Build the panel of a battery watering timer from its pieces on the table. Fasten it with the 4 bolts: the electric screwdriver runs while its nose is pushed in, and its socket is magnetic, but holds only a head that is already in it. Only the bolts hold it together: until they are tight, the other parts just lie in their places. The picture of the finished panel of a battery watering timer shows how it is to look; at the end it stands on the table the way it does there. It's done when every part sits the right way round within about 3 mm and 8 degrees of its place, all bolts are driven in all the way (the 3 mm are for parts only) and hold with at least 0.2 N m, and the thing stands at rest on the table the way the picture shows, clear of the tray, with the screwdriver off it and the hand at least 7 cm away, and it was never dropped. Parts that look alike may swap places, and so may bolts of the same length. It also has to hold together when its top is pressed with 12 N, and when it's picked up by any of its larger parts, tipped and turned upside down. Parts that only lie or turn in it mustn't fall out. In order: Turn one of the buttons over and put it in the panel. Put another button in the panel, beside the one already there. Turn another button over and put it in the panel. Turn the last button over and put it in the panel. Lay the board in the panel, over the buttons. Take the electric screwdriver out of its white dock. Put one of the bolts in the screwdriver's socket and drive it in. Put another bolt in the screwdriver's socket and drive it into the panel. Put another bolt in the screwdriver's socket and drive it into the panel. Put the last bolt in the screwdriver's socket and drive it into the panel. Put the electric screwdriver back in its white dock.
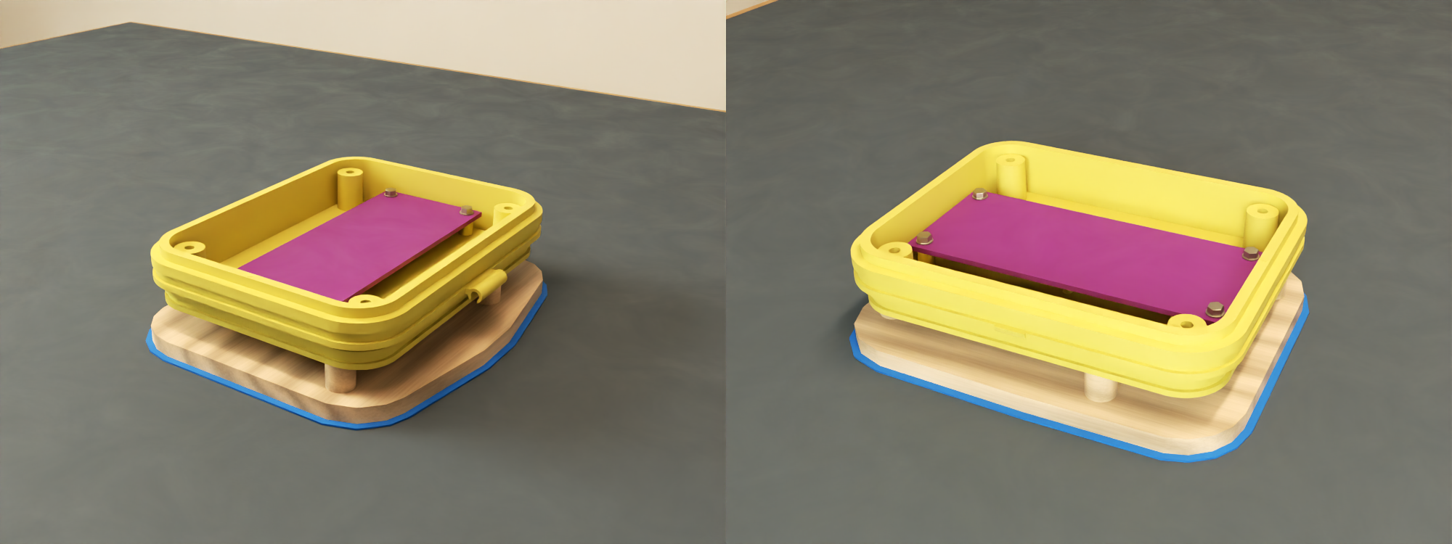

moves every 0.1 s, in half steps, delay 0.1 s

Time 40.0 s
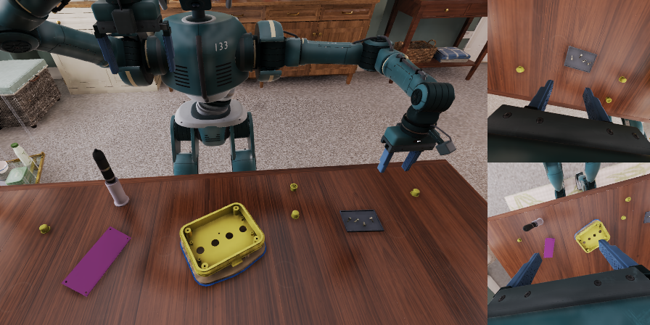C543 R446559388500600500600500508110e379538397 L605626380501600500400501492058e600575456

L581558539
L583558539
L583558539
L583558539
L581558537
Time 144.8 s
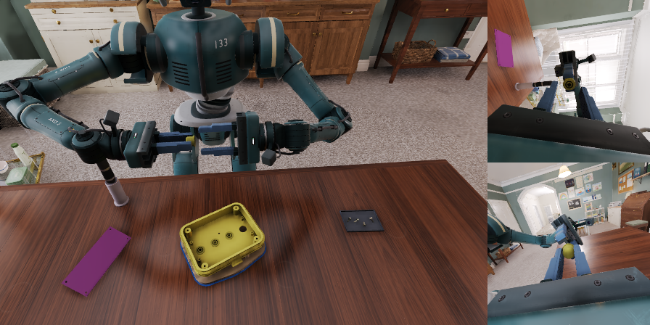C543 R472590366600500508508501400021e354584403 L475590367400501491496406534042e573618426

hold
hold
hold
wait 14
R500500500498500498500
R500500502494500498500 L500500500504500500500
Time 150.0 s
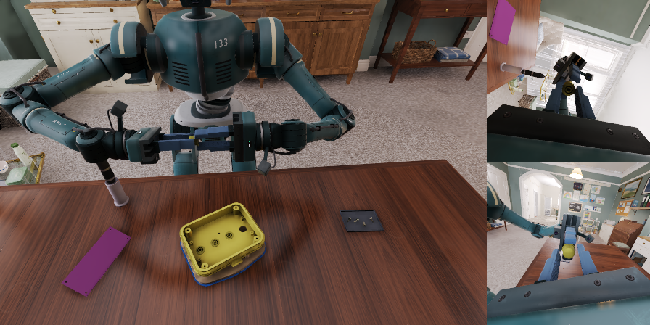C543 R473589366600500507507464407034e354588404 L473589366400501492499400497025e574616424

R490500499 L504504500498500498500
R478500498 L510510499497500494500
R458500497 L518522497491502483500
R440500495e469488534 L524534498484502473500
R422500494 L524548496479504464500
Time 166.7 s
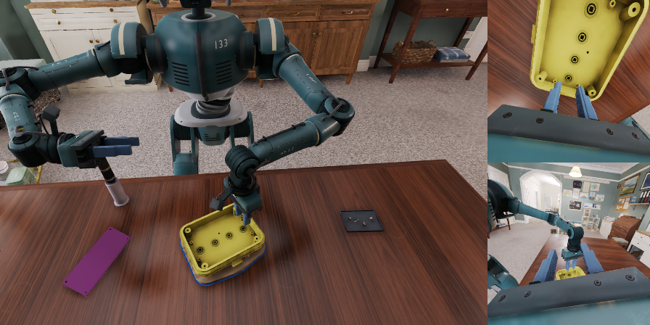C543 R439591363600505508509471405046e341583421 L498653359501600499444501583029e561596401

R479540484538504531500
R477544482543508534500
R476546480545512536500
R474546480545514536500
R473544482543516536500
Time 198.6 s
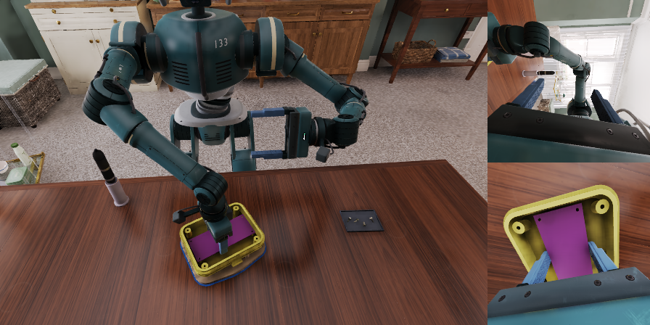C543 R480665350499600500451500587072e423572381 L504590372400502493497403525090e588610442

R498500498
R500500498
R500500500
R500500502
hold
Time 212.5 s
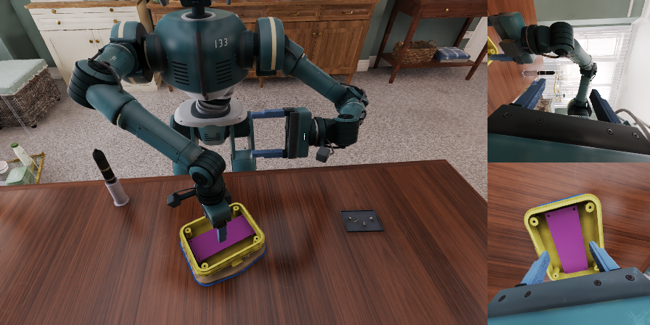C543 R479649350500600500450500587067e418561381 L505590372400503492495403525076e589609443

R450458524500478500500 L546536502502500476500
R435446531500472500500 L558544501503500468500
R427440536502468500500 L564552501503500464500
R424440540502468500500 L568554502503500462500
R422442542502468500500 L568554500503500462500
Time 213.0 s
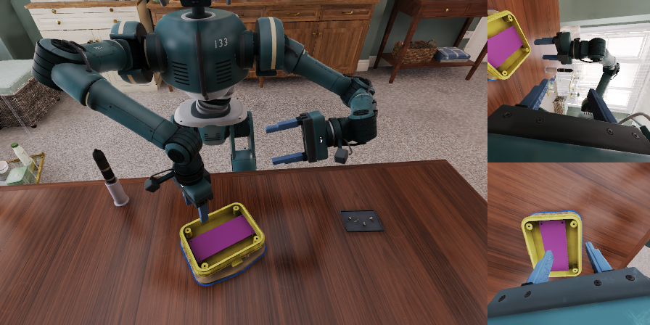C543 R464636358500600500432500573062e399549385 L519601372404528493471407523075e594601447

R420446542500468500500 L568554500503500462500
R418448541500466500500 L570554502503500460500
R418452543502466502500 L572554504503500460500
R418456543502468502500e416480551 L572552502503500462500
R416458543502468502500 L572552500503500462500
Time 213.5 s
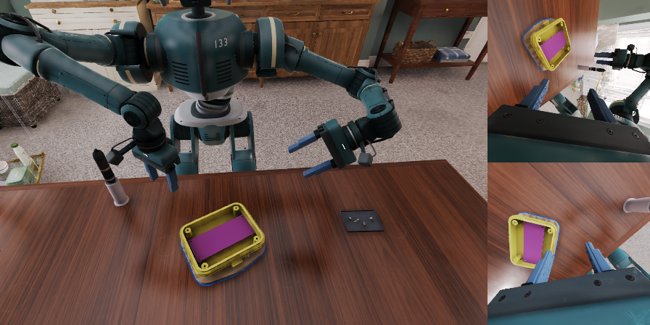C543 R443622369500600499413500550062e375542396 L537615373420560494440422521075e596595449

R414458545502468500500 L572552500503500462500
R412462547502468500500 L572550502503500462500
R412468547502468500500 L574550502503502462500
R410472547502466502500 L574548502503500462500
R408476547502466502500e423536584 L576550502503500462500
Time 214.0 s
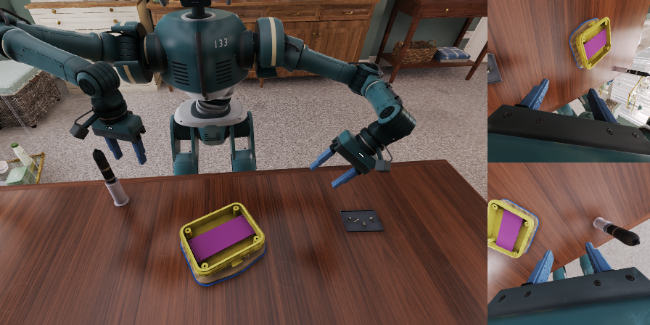C543 R420613381501600500403501523062e351546415 L557628373444583496418446519075e597592449

R410482545500468502500 L576548502503500462500
R416490543500470500500 L576548502503500460500
R429500536502476500500 L574548502501500460500e502492500
R444508527502482502500 L574546502503500462500
R462510517502488502500 L572546502503500464500
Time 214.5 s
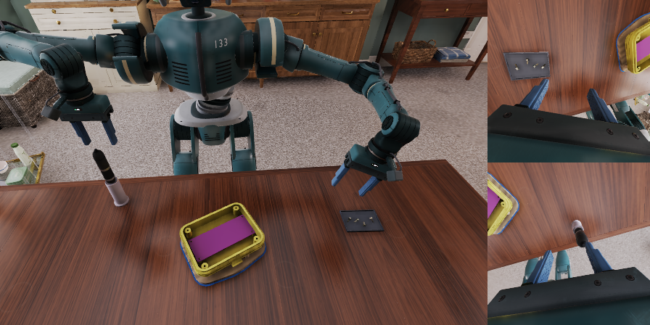C543 R399610391501600499400501497062e336560435 L577641374476597498404477518075e597591449

R481510508502494502500 L566548503503500468500
R492506503 L554546502502500474500
L540542501502500480500
R500500500500500500500 L522534500499500488500
L510524501498500494500
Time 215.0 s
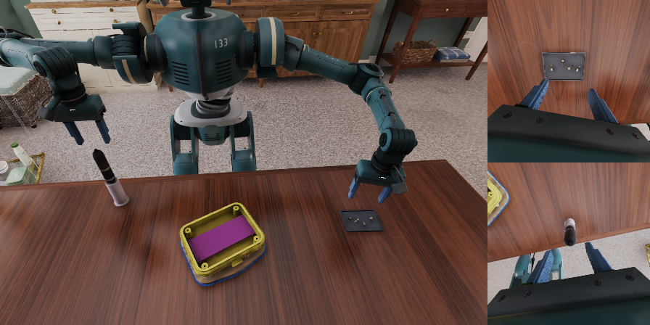C543 R395611393500600500400500492062e335563437 L591652374500600501402500518075e597593449

L502512500
hold
hold
hold
hold
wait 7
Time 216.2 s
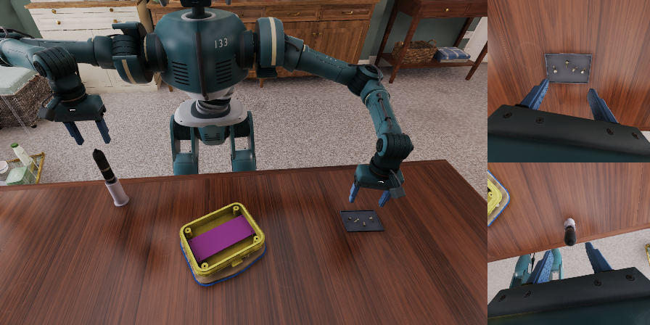C543 R395611393500600500400500492062e335563437 L591654374501600500402501518075e597593449

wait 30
R500502500
R498508498
R496516498
R496530496
R496546496
R496556496
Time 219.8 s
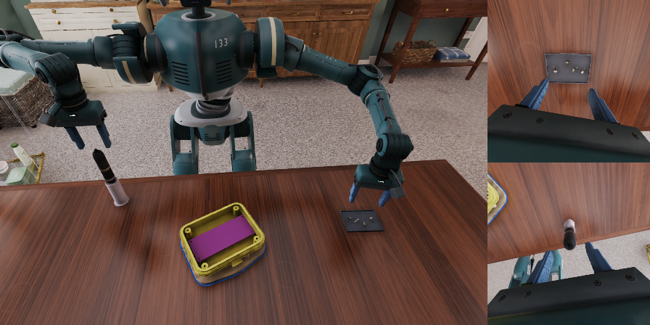C543 R395618392500600500400500492062e335565437 L591654374501600500402501518075e597593449

R498562498
R500564500e498522498
R500562500
R498550500
R498534500
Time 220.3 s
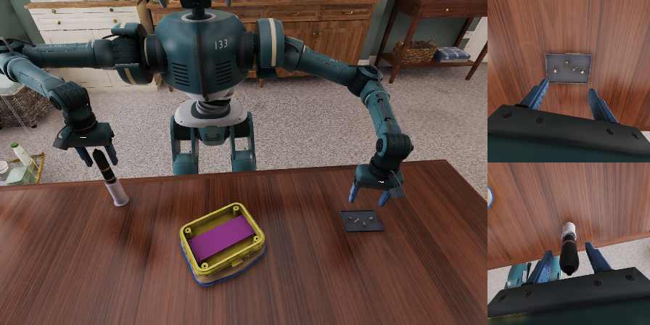C543 R394633392500600500400500492062e335569436 L591654374501600500402501518075e597594449

R500518500
hold
hold
R500500500500500500460
R500500500500500500460
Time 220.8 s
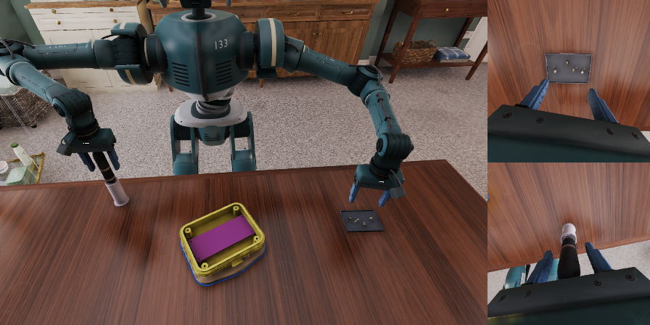C543 R394636392500600500400500492057e335569436 L591654374501600500402501518075e597594449

R500500500500500500460
R500500500500500500460
R500500500500500500461
hold
hold
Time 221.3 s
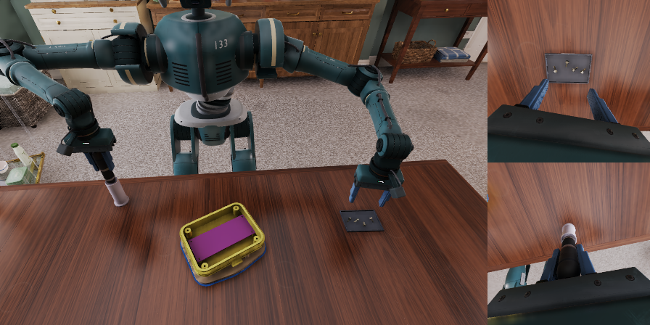C543 R394636392500600500400500492030e335569436 L591654374501600500402501518075e597594449

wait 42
L500500500500500500460
R500494500 L502500498500496500460
R500484500 L504502496500492500460
R500466500 L511506493500486500460
R500448500 L517510489500478500460
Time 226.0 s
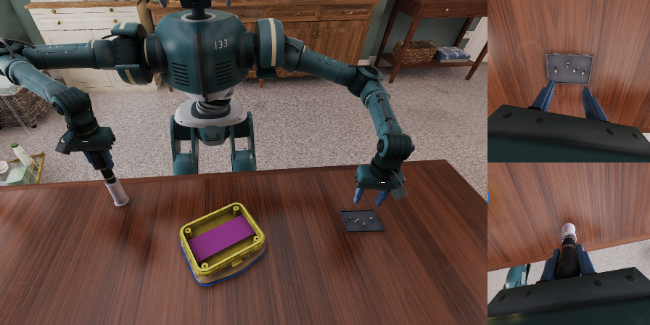C543 R394633392500600500400500492030e335569436 L592655374501600500401501512042e597595448

R500436500 L521512486500472500500
R500432498 L525512484500468500500
R500430498 L525514484500466500500e492504481
R502430500e502486494 L523516484500466500500
R504432498 L519522486500472500500
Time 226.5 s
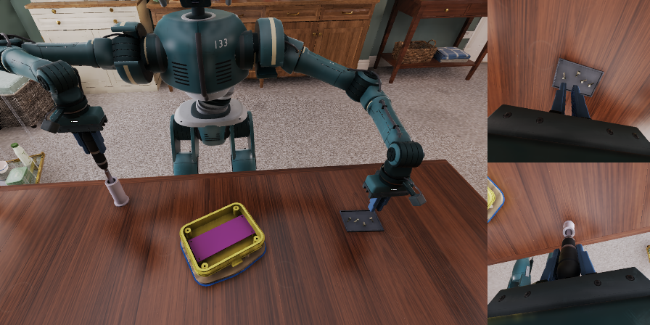C543 R394615392500600500400500492030e335566437 L599658369501600501401501484011e595597444

R508438495 L517526489500478500500
R525446486 L513526493500484500500
R542460479 L508528497500490498500
R563474467 L502524498
R580486458 L500516500
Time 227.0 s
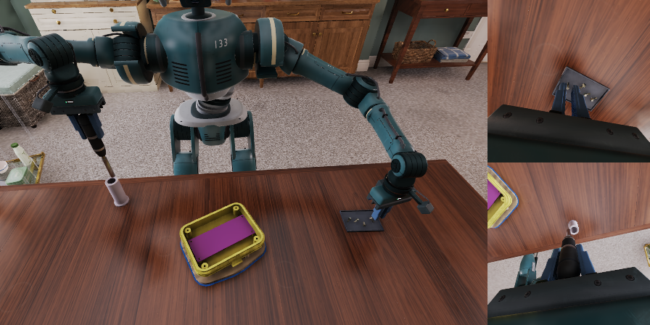C543 R403603388500600500400500492030e340557427 L601665368501600501404502471011e593600441

R590496453e563444417 L502508500
R596502452
R598504450
R598502450
R597500448
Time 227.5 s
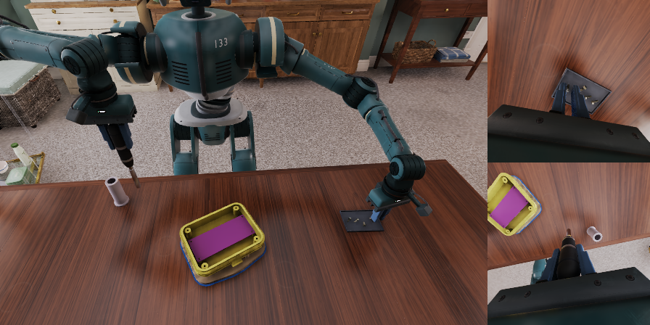C543 R428603375500600501400500492030e360546405 L602666368502600501404502471011e592600441

R597500446e593478439
R597500446
R599500446
R599500446
R597502446
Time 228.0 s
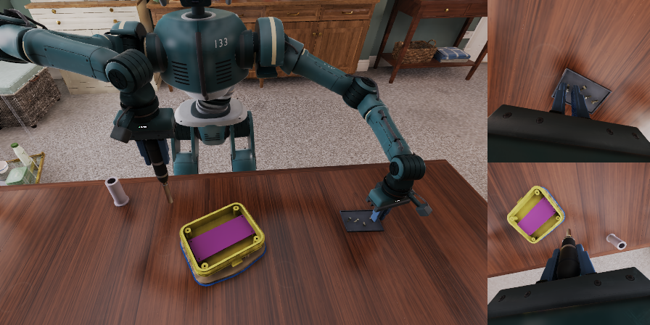C543 R453603361500600501400500492030e386543390 L602666368502600501404502471011e592600441

R590500449
R582500455
R561500465
R538498477
R517498487
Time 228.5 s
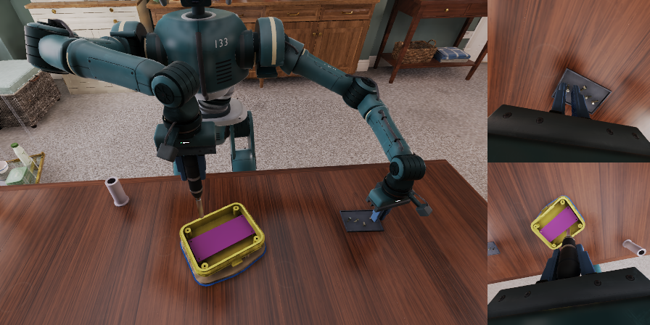C543 R472603351500600501400500492030e406545385 L602666368502600501404502471011e592600441

hold
hold
hold
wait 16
L500500500500500500496
L500502500
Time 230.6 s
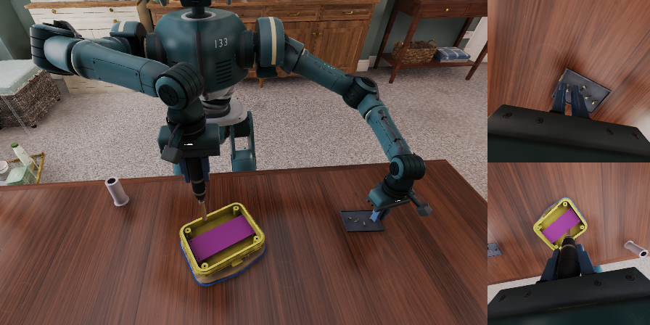C543 R473603351500600500400500492030e407546385 L602666368502600501404502471011e592600441

L500504500500498500500
L500506502
L498508502500498500500
L498510500500496502500
L500510500
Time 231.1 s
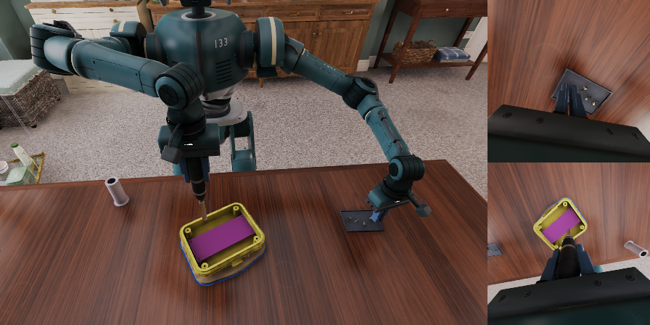C543 R473603351500600500400500492030e407546385 L601668368502600501405502470005e592601441

L500510500500498500500
L500510500
L500512500
L500510502
L498506506
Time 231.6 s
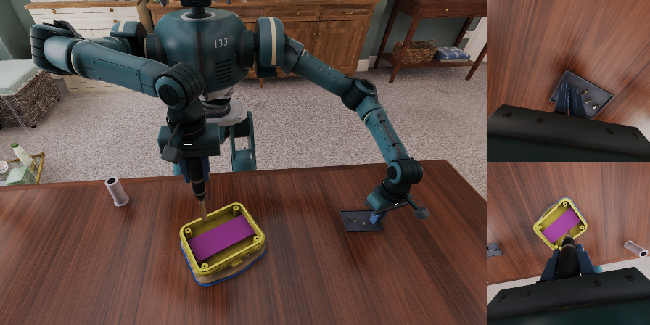C543 R473603351500600500400500492030e407546385 L601670368501600501405501468005e591602441

L497502508
L497500510500498500500
L497500508
hold
hold
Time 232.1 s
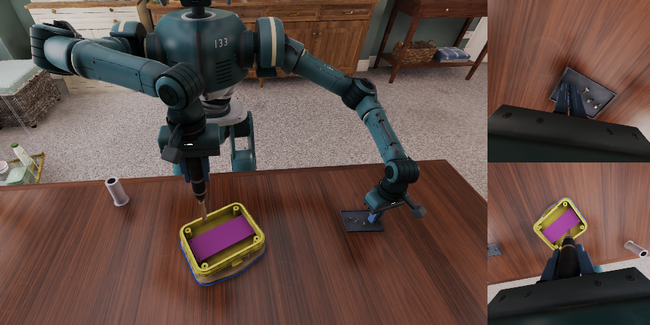C543 R473603351500600500400500492030e407546385 L601671370501600501405501468005e592602443

hold
L502502500500500500504
L502504500
L500506500
L498508500
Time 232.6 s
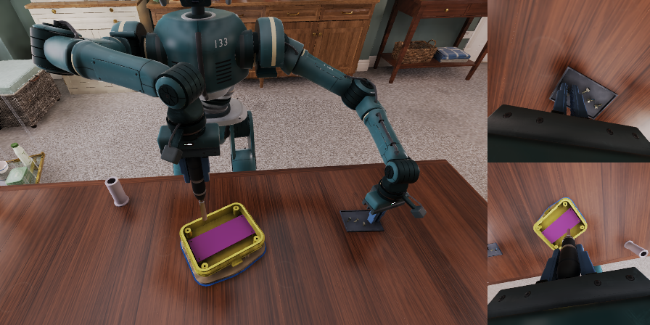C543 R473603351500600500400500492030e407546385 L601672370501600501405501468008e592602442

L500506500
L500504500
hold
L500502500500500500492
hold
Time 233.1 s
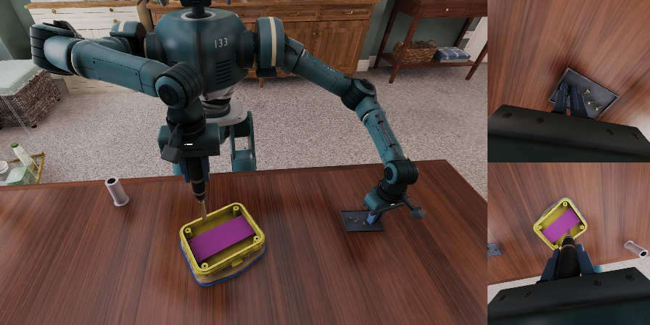C543 R473603351500600500400500492030e407546385 L601672370501600501405501468006e592602442

L500500500
hold
hold
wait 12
L500498500
R502494504 L500492500
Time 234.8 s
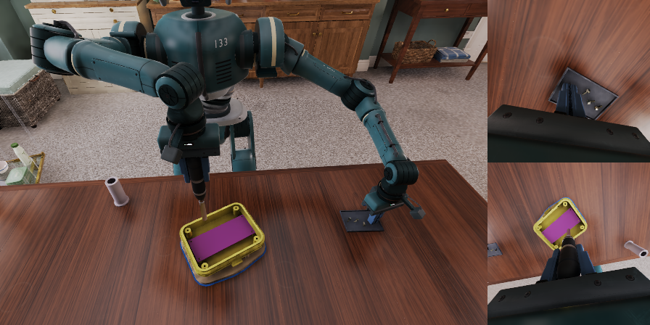C543 R473603351500600500400500492030e407546385 L601672370501600501405501468003e592602442

R507488513 L498482502
R516484529 L490470503500496504500
R526484546 L477462506499490510500
R537488565 L457462509501484518500
R544494580 L435470513502476526500
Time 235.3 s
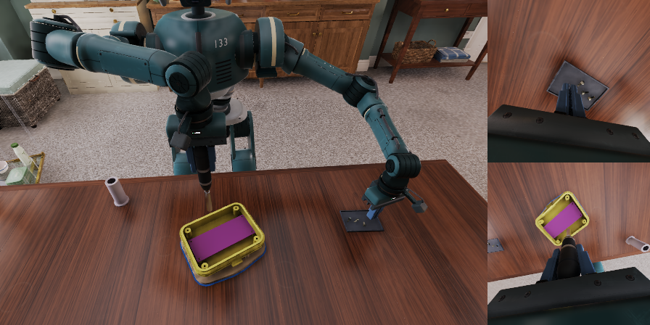C543 R478601360500600500400500492030e409543386 L596665371494600500408495461003e594600445

R549498588 L416478517503468534500
R549502588 L406484520505464541500
R549504586 L400486520507464543500
R546508580 L396484520509464543500
R537512565 L394484519512464543500
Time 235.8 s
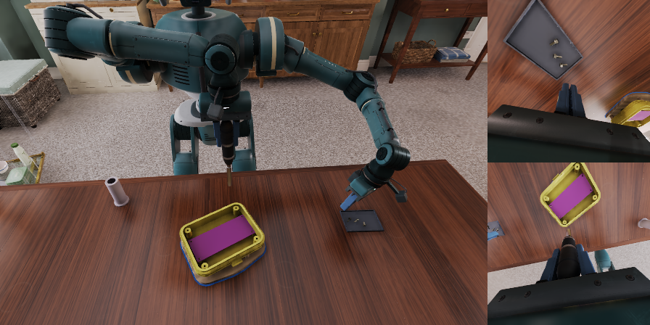C543 R491602382500600500400500492030e417539389 L572660376461592498431470435003e595600451

R526516548 L396484520516464543500
R516514529 L396484520518466546500e503502518
R509510515 L398484522520468546500
L400484522522472544500
L400482522524474544500
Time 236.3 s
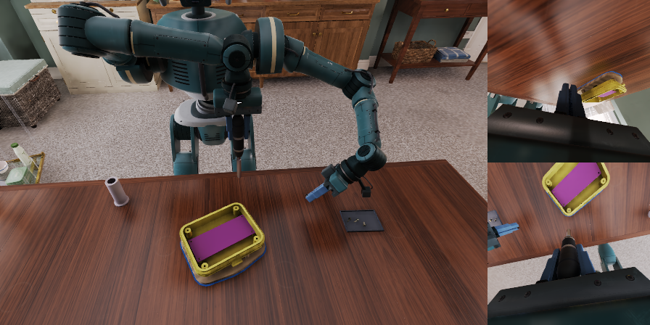C543 R495605390500600500400500492030e421539389 L545657381430571496468463413003e596601456

L400480520526474544500
L400480520528476544500
L402480522530480545500
L404480522530484545500
R500500500 L406480520531486541500
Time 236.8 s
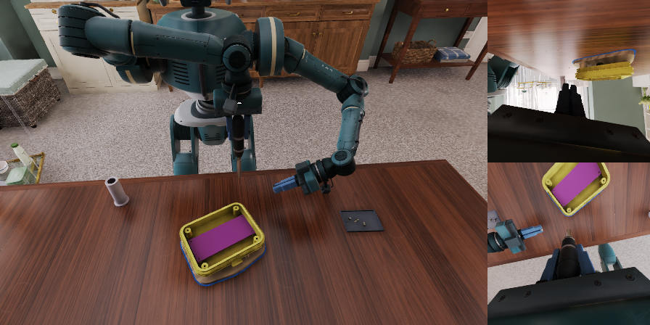C543 R495605390500600500400500492030e421539389 L518652387408539494498481402003e592609459

L412482517529490537500
L423486514522494528500
R500498500 L435492509514496521500
L455496504509496511500
L474498502504498504500
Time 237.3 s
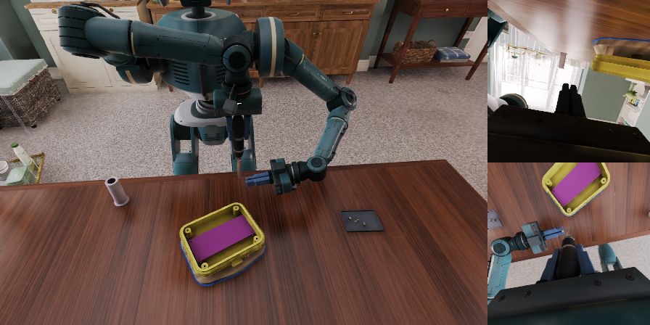C543 R495605390500600500400500492030e421539389 L499649390402518493507500400003e586619458

hold
hold
hold
hold
L500500500
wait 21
L498500500
L496498500
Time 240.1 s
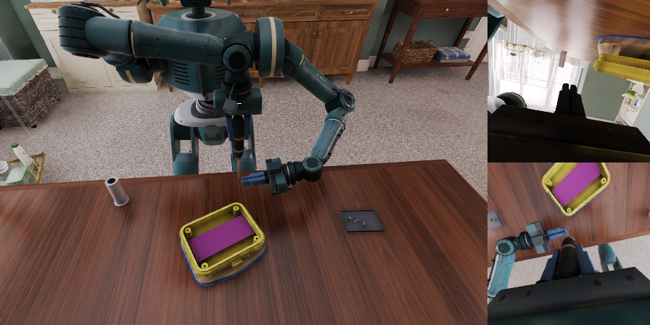C543 R495605390500600500400500492030e421539389 L498649390402518493507500400003e586620458

L494498498
L492498497
L492496495
L492494495
L494494498
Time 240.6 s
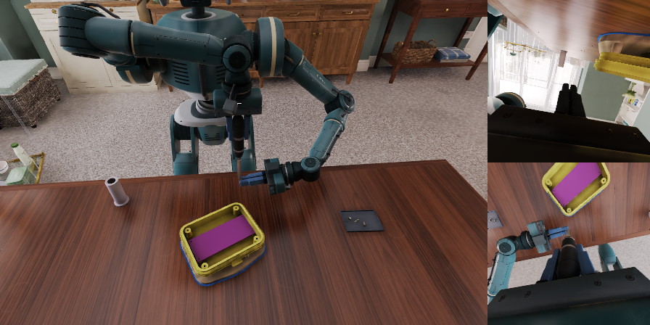C543 R495605390500600500400500492030e421539389 L496648389402518493507500400003e585620457

L496494500
L498492500
L500492500
L500492500
L500492500
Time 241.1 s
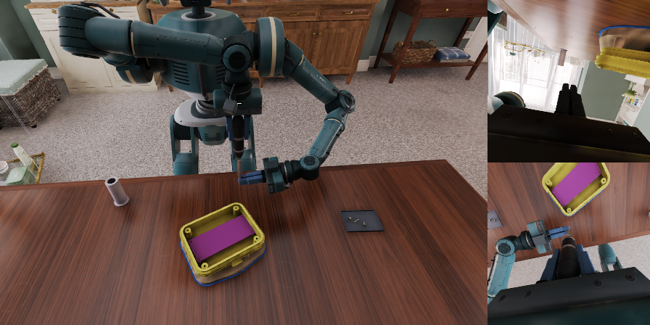C543 R495605390500600500400500492030e421539389 L496646389402518493507500400003e586620457

L500500500
hold
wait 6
L500498500
L500494500
L500490500
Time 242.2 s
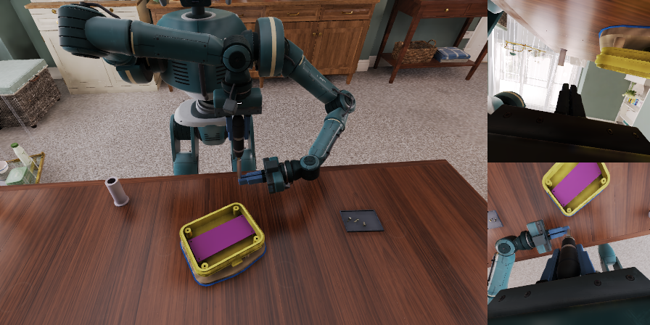C543 R495605390500600500400500492030e421539389 L496646389402518493507500400003e586620457

L500486500500500502500
L500486500
L502490500
hold
L498496500
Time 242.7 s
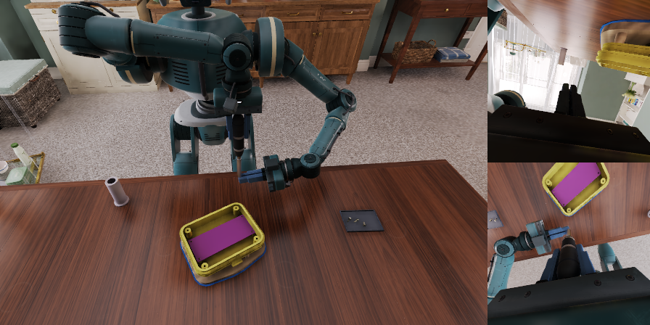C543 R495604390500600500400500492030e421539389 L496644389402518493507500400003e587619457

L496496500
L498496498
hold
L502496500
L500496504
